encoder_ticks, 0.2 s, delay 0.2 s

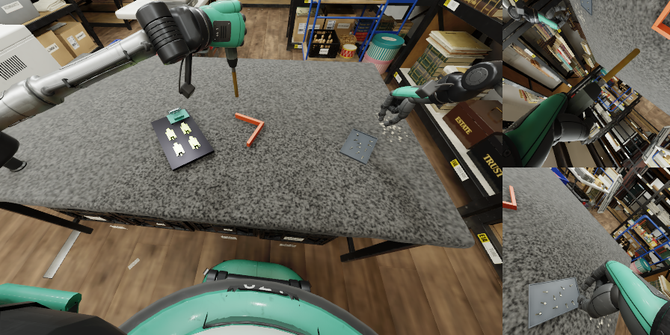R joints 69 64 -61 83 79 -54 -3, 608 -365 127, 0 0 -100, 95 31 0, 2, tips 16 35 123, 17 62 127, 6 43 69, -10 40 61, -21 40 55. L joints 81 52 -69 112 24 -39 -36, 655 126 348, 97 23 -8, -21 96 17, 0, tips 34 -64 103, 20 -39 66, 5 -37 67, -9 -33 64, -21 -31 62. Torso joints 230. Base. Camera 137 8 508, 55 7 -83, 10 -99 -2
2828,2776,1356,2989,2950,1439,2015,2,16,35,123,17,62,127,6,43,69,-10,40,61,-21,40,55,2970,2641,1268,3322,2317,1599,1636,0,34,-64,103,20,-39,66,5,-37,67,-9,-33,64,-21,-31,62,230,0,0,2048

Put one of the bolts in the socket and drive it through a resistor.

2817,2760,1360,2946,2987,1449,1936,0,18,40,116,18,55,122,6,43,65,-10,42,57,-21,41,52,3052,2622,1189,3258,2493,1744,1493,0,34,-65,102,20,-47,58,5,-44,59,-10,-41,51,-22,-38,45,231,0,0,2048
